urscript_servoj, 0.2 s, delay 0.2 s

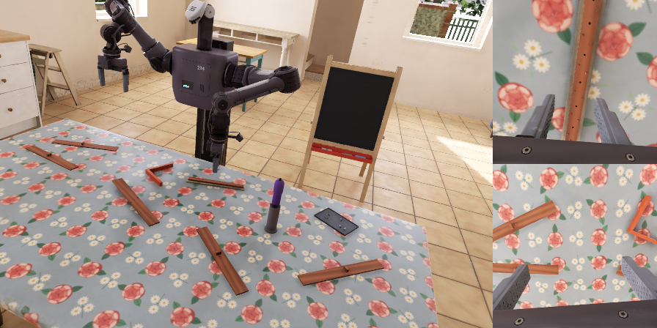R joints -26 146 48 105 -80 48 146, 446 -206 342, 0 0 -100, 0 100 0, 110. L joints 120 59 -131 120 -69 5 76, 404 272 85, 0 0 -100, 94 34 0, 47. Torso joints 656. Base. Camera 1570 793 781, -84 -28 -46, -37 92 12
servoj([-0.4566, 2.5533, 0.8361, 1.8281, -1.3920, 0.8334, 2.5424]) # right
rq_move(0) # right
servoj([2.0877, 1.0292, -2.2930, 2.0916, -1.2050, 0.0915, 1.3271]) # left
rq_move(145) # left
set_torso([0.656])
set_base([0.000, 0.000, 0.0000])

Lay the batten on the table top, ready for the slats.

servoj([-0.4588, 2.5516, 0.8362, 1.8309, -1.3894, 0.8299, 2.5457]) # right
servoj([2.0573, 1.0509, -2.2757, 2.0967, -1.2106, 0.0684, 1.2945]) # left
rq_move(150) # left
set_torso([0.657])
set_base([0.000, 0.000, -0.0005])
